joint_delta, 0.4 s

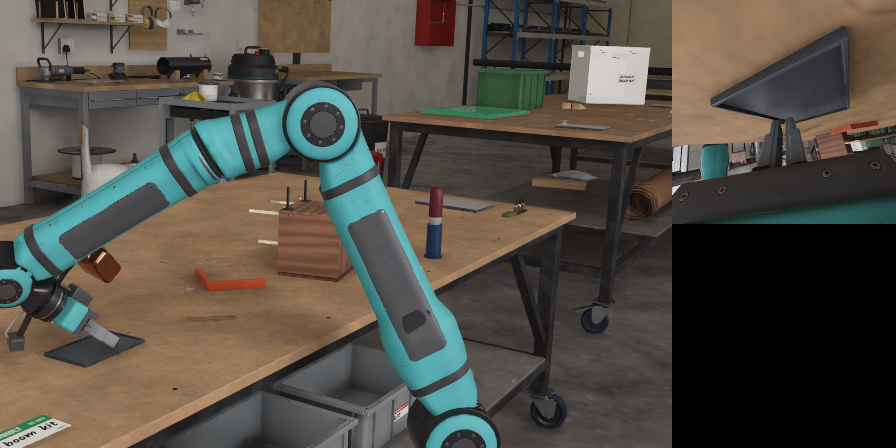R joints -39 20 102 -26 102 151, 585 302 26, -23 -74 -63, 96 -30 -1, 6. Base. Camera -501 1337 555, 51 -83 -21, -85 -53 3

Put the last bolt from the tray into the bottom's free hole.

R545425526499447224494 B500500500
